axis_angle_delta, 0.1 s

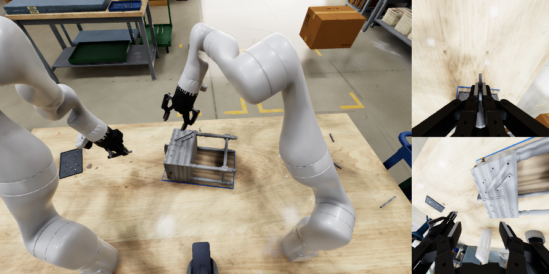R 461 73 256, -20 40 -89, -51 -82 -26, 68. L 423 294 143, 14 -26 -96, 99 7 12, 4. Camera -84 -5 821, 63 -4 -77, -7 -100 0

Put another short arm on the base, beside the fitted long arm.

right position: -0.3 0.9 1.3; rotation: 0.24 0.61 -0.76 15.2
left position: 0.1 -3.1 3.1; rotation: -0.22 -0.43 -0.88 15.9; gripper: 0.0
